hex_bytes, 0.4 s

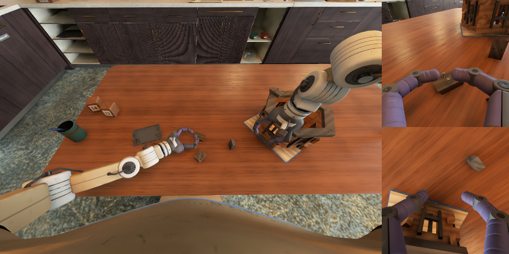R 287 427 254, -9 100 3, -77 -9 63, 48, tips 0 -33 146, 0 32 147. L 18 520 323, 79 20 58, 59 0 -81, 15, tips 0 16 130, 0 -16 131. Base. Head 0 55. Camera 581, 0 82 57, 100 0 0

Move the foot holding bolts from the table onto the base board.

984B7F9976788E0D639DB8008008008008008009936EF6397FA69A80DDFC800800800800800800800800800800800
